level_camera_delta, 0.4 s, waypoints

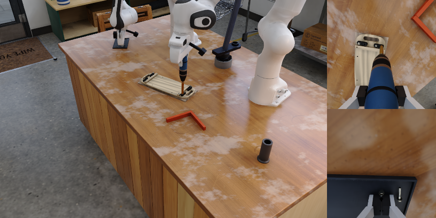R -286 902 1903, -2 100 0, 2 0 -100, 2. L 79 706 1297, 1 100 -1, -45 0 -89, 37. Camera 917, -1 60 80, 100 2 0

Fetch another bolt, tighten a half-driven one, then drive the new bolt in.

R500500500500500500498 L500503500500500500463
